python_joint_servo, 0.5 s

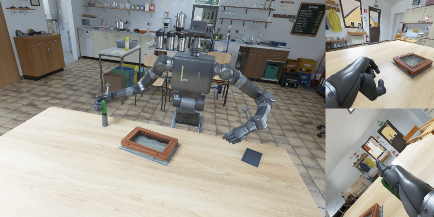R joints -25 31 45 86 139 -56 -13, 330 -516 184, 61 79 3, 78 -60 14, 0, tips 65 95 80, 23 80 105, 5 84 111, -13 78 105, -32 69 92. L joints 0 63 -12 105 119 -43 -21, 394 250 142, -9 -70 -71, -90 35 -24, 9, tips 18 -30 106, 18 -64 108, 6 -43 74, -10 -41 66, -21 -39 59. Torso joints 310. Base. Camera 1392 79 779, -87 -17 -45, -23 97 7
right.servo_j([-0.428, 0.543, 0.786, 1.496, 2.423, -0.984, -0.218])
right.gripper.move(0.000)
right.move_thumb(0.065, 0.095, 0.080)
right.move_index(0.023, 0.080, 0.105)
right.move_middle(0.005, 0.084, 0.111)
right.move_ring(-0.013, 0.078, 0.105)
right.move_little(-0.032, 0.069, 0.092)
left.servo_j([-0.003, 1.105, -0.201, 1.837, 2.071, -0.745, -0.373])
left.gripper.move(0.009)
left.move_thumb(0.018, -0.030, 0.106)
left.move_index(0.018, -0.064, 0.108)
left.move_middle(0.006, -0.043, 0.074)
left.move_ring(-0.010, -0.041, 0.066)
left.move_little(-0.021, -0.039, 0.059)
torso.move(0.310)
base.move(0.000, 0.000, 0.000)

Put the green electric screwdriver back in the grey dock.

right.servo_j([-0.408, 0.688, 0.881, 1.341, 2.453, -1.087, -0.142])
right.move_thumb(0.064, 0.096, 0.080)
right.move_ring(-0.013, 0.079, 0.105)
left.servo_j([-0.002, 1.104, -0.202, 1.836, 2.070, -0.746, -0.374])
left.move_thumb(0.018, -0.029, 0.106)
left.move_index(0.018, -0.065, 0.108)
left.move_middle(0.006, -0.043, 0.075)
left.move_little(-0.021, -0.039, 0.060)
